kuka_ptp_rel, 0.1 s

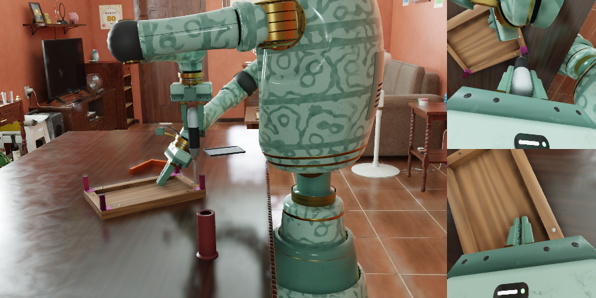R joints 57 12 -97 84 37 -56 -110, 463 64 26, 45 38 -81, 64 -77 -1, 4. L joints 90 34 -98 129 110 -100 55, 327 98 217, 1 -2 -100, -95 -30 0, 32. Torso joints 370. Base. Camera -227 1250 483, 36 -90 -26, -93 -37 -3

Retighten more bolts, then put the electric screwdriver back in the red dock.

R: GRIP(7.1)
L: GRIP(22.6)
